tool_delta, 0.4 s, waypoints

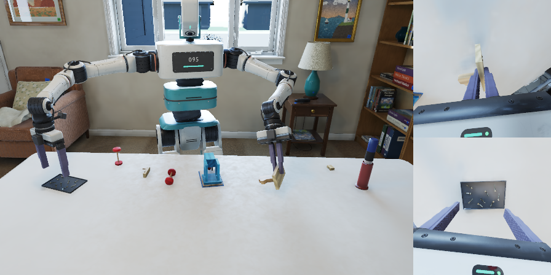R -593 560 960, 0 100 0, 87 0 -50, 120. L 280 562 948, 7 81 -58, 85 -35 -39, 12. Base. Camera 642, 0 40 91, 100 0 0

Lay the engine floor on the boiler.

R500500500 L499464460505473561488
